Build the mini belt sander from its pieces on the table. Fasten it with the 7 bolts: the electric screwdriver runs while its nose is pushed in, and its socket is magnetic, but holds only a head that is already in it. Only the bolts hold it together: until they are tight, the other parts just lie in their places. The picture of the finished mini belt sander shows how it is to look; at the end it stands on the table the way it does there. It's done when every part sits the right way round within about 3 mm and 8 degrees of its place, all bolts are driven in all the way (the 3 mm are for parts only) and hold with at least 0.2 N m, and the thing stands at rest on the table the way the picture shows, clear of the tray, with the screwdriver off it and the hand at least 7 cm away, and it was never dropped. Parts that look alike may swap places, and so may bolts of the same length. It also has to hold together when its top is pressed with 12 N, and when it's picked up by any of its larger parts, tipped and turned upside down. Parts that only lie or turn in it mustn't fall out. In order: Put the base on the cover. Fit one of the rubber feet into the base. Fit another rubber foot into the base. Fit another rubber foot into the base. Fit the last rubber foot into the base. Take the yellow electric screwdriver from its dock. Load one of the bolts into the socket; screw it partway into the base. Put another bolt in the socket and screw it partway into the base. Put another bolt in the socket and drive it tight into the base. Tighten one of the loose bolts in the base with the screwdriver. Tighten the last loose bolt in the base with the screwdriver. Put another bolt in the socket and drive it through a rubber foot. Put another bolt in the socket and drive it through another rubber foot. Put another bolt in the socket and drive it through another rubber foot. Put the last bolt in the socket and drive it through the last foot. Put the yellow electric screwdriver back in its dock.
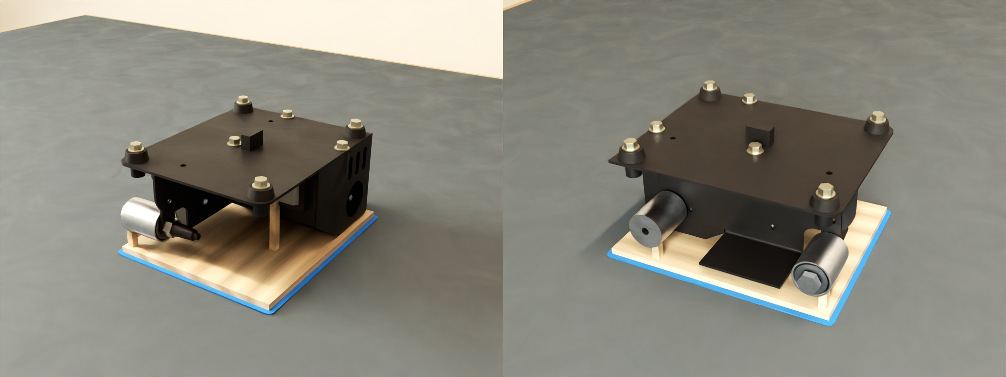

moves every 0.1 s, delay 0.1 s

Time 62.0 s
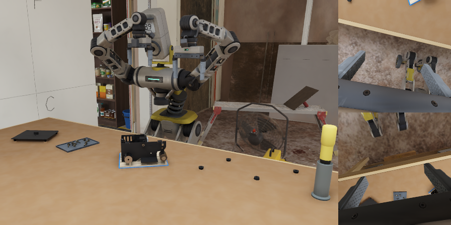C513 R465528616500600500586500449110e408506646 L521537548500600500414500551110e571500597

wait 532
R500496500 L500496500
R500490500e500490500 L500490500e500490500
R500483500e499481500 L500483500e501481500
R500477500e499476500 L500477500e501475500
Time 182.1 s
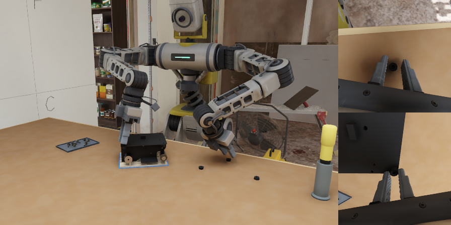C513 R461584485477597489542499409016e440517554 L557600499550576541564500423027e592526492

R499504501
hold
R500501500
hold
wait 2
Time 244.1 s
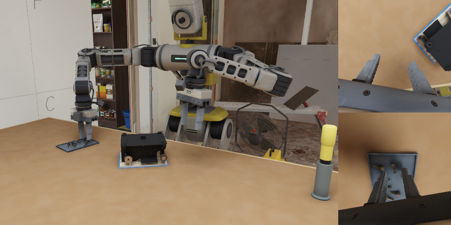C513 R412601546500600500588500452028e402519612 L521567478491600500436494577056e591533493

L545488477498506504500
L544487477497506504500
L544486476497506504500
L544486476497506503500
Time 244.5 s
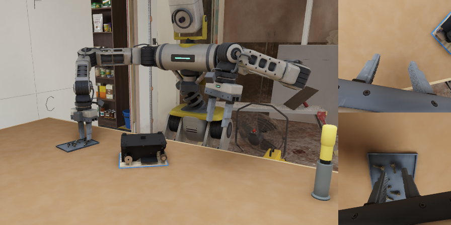C513 R412601546500600500588500452028e402518612 L540561467484599497443494582056e609528500

L544487476497506503500
L544487476496506504500
L545487476496506504500
L545487477497506504500
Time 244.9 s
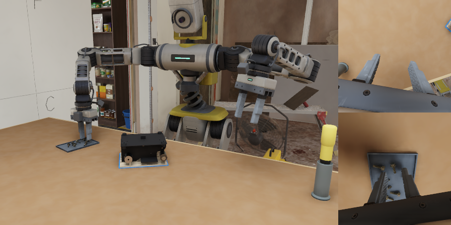C513 R412601546500600500588500452028e402518612 L560556457478597494452495587056e620524507

L544487477497506503500
L544487477496505503500
L544487477496505503500
L545487477497504502500
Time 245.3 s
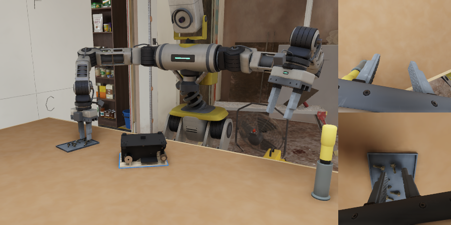C513 R412601546500600500588500452028e402518612 L579550447472596491460496591056e625521512

L544488477497504502500
L543489476497504502500
L539495479498503501500
L527506486
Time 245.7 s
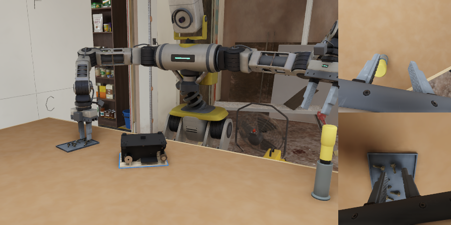C513 R412601546500600500588500452028e402518612 L599545436467594489465498594056e623520510

L515512492499501500500
hold
L501502499
hold
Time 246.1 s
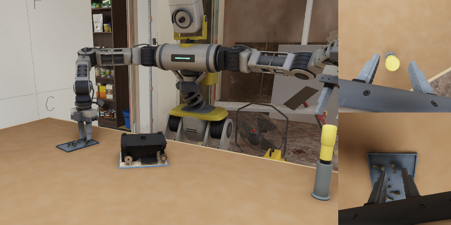C513 R412601546500600500588500452028e402518612 L605548433466594489467499594056e621520508

hold
hold
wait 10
R500500500500500500482 L499504500
L499512500
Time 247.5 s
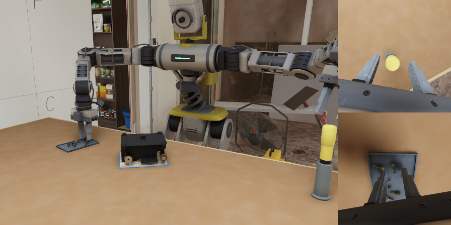C513 R412601546500600500588500452022e402518612 L605548433467594489467499594056e621520508

L500518500
L500521500
R500503500 L500522501
R500508500 L500522501
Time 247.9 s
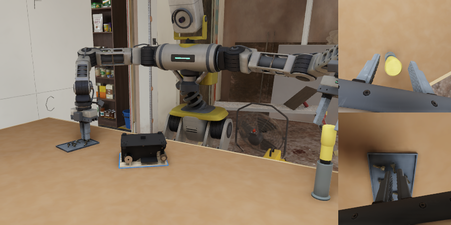C513 R412601546500600500588500452010e402518612 L604556433467594489467499594056e623522509

R500510500 L500521501
R500508500 L500520500
R501505501 L500516500
R502503502 L500511500
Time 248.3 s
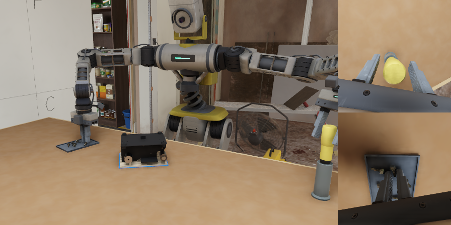C513 R412604546500600500588500452010e402520611 L604565434467594489467499594056e624524511

R502502502 L501506500
hold
R501501501 L500501500
R501501501500500500490 L500501500500500500460
